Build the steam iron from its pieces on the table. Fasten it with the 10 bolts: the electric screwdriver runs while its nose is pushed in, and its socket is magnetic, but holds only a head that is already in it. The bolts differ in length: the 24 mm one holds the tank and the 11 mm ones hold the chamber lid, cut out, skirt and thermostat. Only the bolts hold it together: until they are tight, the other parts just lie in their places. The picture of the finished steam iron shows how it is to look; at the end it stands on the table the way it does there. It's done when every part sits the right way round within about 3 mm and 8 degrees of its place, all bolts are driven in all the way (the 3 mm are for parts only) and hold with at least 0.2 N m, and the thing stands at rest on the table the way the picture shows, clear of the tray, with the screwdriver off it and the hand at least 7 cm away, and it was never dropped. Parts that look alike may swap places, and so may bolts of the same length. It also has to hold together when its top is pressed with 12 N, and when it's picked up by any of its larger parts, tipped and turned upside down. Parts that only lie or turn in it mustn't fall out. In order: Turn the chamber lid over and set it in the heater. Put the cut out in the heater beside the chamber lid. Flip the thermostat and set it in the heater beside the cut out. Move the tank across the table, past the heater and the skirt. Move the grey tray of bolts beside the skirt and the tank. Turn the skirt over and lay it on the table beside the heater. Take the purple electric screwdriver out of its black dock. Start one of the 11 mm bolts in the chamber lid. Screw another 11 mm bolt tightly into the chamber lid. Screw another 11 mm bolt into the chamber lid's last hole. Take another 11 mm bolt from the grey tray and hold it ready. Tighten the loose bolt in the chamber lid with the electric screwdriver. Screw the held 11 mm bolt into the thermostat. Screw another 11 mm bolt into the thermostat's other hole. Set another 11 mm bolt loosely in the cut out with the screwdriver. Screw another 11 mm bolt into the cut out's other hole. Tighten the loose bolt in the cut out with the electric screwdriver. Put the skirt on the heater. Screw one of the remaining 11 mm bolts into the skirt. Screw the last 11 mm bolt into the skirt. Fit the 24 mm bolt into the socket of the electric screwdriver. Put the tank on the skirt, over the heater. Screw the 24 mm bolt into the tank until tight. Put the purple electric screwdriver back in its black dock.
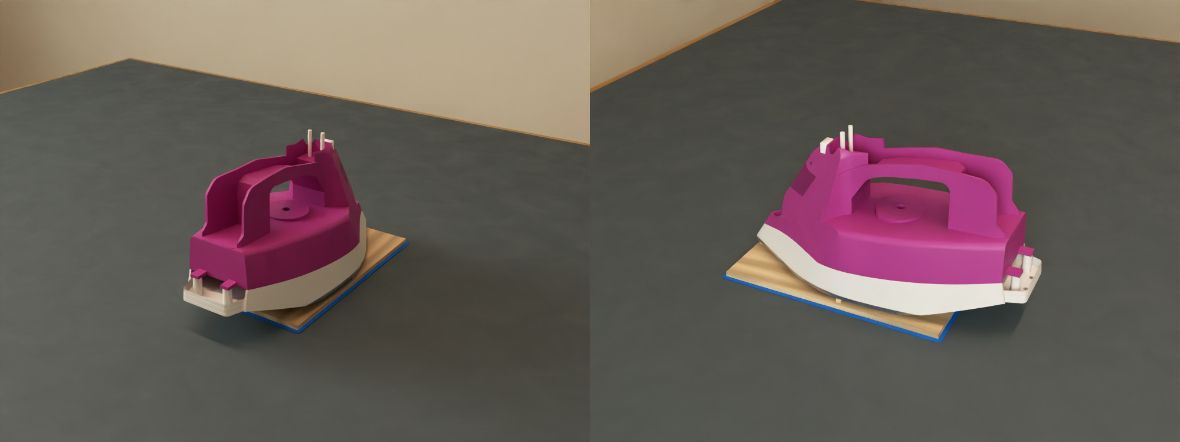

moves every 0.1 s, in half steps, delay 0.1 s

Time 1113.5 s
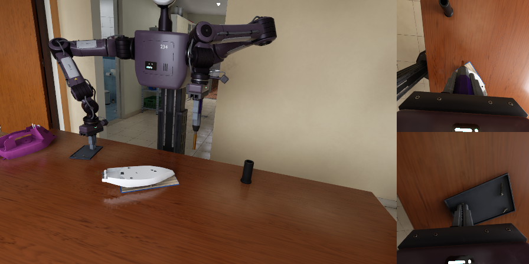C518 R376620511500600499468499405001e330504548 L504553454500600500472500404029e563469494

hold
hold
hold
hold
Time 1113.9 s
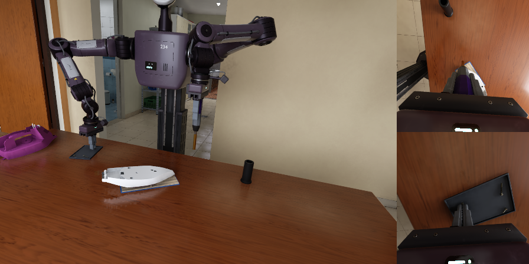C518 R376620511500600499468499405002e330504548 L504553454500600500472500404029e563469494

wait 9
R500492502 L497490504
R500472502e496498515 L491472505
R509452495497502494500 L471466508
R530444480491510479500 L437480512
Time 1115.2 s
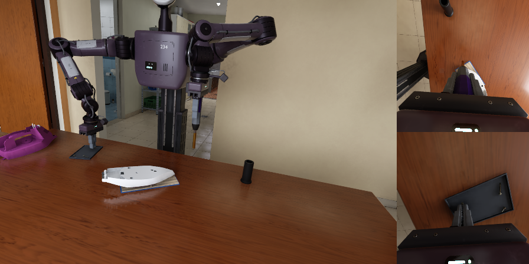C518 R376617511500600499468499405002e329504550 L503551454500600500472500404029e563468495

R553448461483516464500 L408498518
R575464443477522449500 L392506519e418468448
R588476432472526441500 L388506519
R591478427466528440500 L390504519
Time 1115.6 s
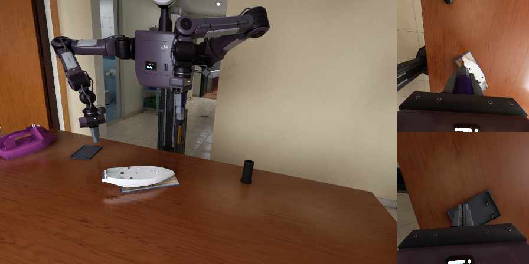C518 R387607503524596487457499410002e327502560 L485550457500600500472500404029e550461486

R591476425462528441500 L392504521e404486460
R587474428458528441500 L392506521
R585474428454528444500 L392506521
R581474427453528448500 L390506519e394502478
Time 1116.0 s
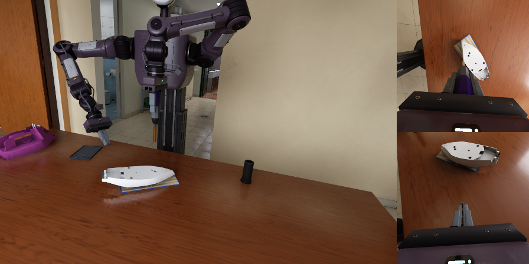C518 R407602487556570456439499421002e327508562 L460552461500600500472500404029e529458477

R577474429453526452500 L395506518
R570476436458524459500 L406504519
R560482448468520470500 L422504517
R543494462482512484500 L447502511e442504504
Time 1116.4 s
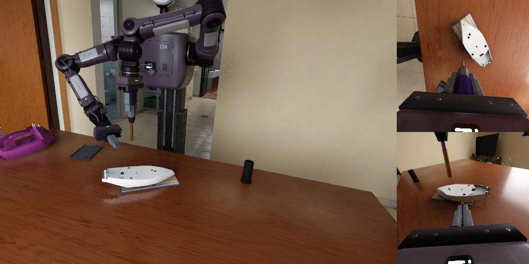C518 R423597471563529428425500434002e334526554 L437553465500600500472500404029e507459474

R527502476 L469498508
R515500490 L488496504
R506500499500500500500
hold
